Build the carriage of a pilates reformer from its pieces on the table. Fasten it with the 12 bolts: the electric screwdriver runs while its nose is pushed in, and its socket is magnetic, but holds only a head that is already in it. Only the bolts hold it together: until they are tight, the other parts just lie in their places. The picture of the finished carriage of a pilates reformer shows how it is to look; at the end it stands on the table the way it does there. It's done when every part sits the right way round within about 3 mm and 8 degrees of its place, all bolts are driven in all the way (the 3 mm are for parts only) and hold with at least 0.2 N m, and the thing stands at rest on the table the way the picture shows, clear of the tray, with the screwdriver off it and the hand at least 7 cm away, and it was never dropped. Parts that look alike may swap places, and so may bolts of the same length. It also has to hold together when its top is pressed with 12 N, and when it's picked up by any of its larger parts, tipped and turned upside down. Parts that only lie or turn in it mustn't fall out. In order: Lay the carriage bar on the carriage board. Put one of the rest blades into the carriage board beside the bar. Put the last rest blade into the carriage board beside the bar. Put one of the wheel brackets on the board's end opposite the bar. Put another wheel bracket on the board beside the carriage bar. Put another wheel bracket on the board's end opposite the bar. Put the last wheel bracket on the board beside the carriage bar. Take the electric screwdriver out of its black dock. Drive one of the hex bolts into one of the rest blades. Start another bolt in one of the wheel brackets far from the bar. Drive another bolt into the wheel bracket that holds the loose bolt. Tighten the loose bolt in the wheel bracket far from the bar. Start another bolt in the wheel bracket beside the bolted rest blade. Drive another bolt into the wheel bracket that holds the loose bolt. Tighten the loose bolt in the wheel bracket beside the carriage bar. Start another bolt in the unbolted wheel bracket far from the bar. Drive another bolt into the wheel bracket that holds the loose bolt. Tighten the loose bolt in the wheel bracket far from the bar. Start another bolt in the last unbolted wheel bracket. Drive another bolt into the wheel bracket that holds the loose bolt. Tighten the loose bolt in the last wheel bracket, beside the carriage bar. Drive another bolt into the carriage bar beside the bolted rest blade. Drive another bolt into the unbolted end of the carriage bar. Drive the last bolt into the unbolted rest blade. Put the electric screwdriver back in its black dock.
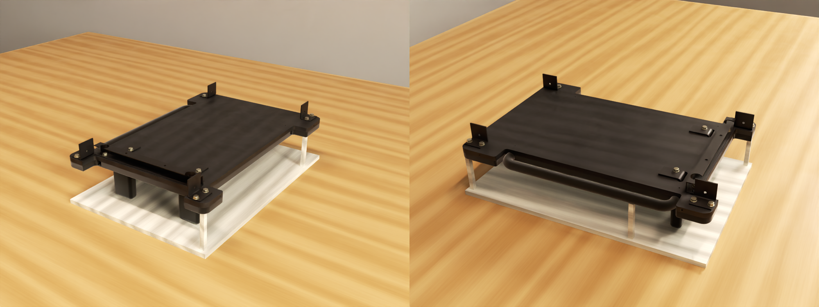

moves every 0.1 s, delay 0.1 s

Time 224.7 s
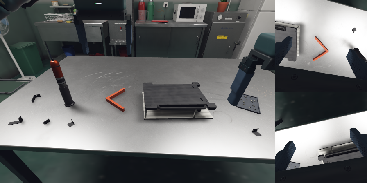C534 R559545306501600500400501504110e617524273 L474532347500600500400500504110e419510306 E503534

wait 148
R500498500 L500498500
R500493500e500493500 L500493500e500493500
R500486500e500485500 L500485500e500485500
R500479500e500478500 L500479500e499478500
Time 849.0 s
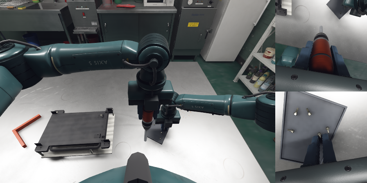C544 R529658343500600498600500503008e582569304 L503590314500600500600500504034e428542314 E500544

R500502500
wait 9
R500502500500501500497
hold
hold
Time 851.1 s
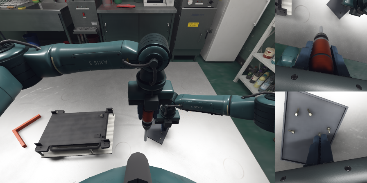C544 R529658343500600498600500502002e582569304 L503590314500600500600500504034e428542314 E500544

R501492499
R500483498499498501500
R496478496496493504500
R493481492492485508500
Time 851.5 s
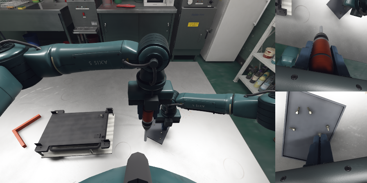C544 R528653342499600496600501505002e585566304 L503590313500600500600500504034e428542314 E500544

R490488487487474514500
R487494483485466521500
R485496481488465526500
R484496480492466531500
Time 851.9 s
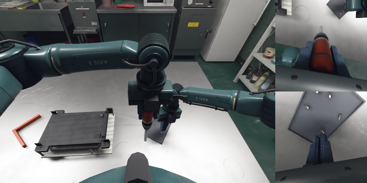C544 R523648336481595473586529541002e585569303 L503590313500600500600500504034e428542314 E500544

R485495481496469534500
R484494482499471537500
R483494483504475540500
R482494482510479541500
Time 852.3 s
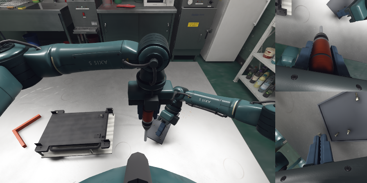C544 R516646328453575454536564568002e586578298 L502590313500600500600500504034e428542314 E500544

R483493482515484542500
R482493484520488541500
R482494486524493539500
R483494487526498536500
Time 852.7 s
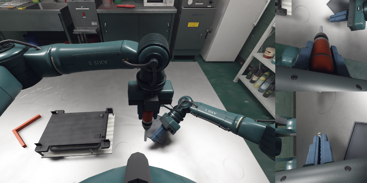C544 R508642320425548455481550585002e590589286 L502590313500600500600500504034e428542314 E500544

R487494489526502528500
R490496491523504521500
R492497493517503514500
R495498495511502508500
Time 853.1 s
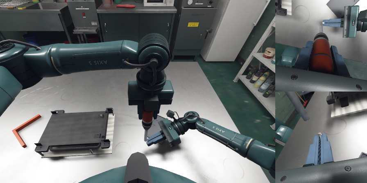C544 R503640316409528471472508596002e594596274 L502590314500600500600500504034e428542314 E500544

R498499499505501504500
hold
R500500500500500500500
hold
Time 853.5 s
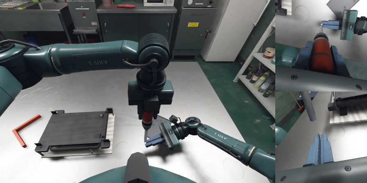C544 R502640315407525474473500596002e594597273 L502590313500600500600500504034e428542314 E500544

hold
hold
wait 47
L500500500
L500505500
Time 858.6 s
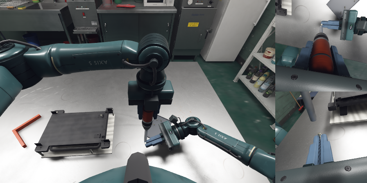C544 R502640315407526474473500596002e594597273 L503590314500600500600500504034e428542314 E500544

L500509500
L501511501
L501511501
L500508500
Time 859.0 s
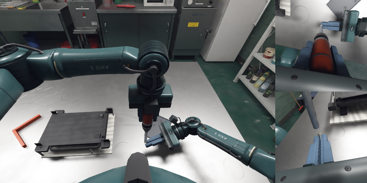C544 R502640315407526474473500596002e594597273 L503595314500600500600500504034e428545314 E500544

L500505500
L500503500
L501503500
hold
